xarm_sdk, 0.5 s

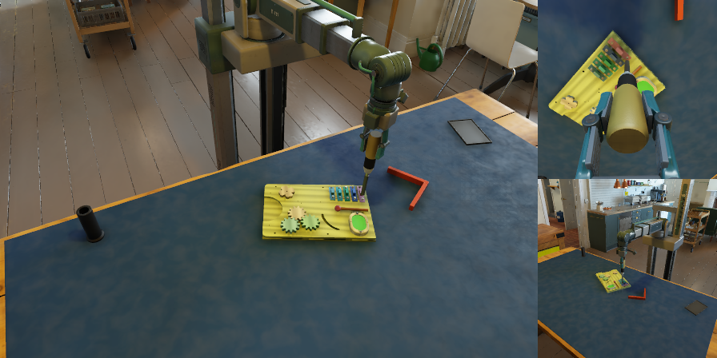R 693 11 215, 0 0 -100, 94 34 0, 34. Base. Camera 1320 -602 872, -66 33 -67, 45 90 0
arm.set_servo_cartesian([693.1, 11.1, 215.1, -179.9, 0.2, 109.9])
arm.set_gripper_position(303)
base.move(0.0, 0.0, 0.0)

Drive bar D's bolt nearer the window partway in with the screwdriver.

arm.set_servo_cartesian([690.3, 13.6, 203.7, -180.6, 0.2, 109.9])
arm.set_gripper_position(217)
base.move(0.0, 0.2, 0.0)
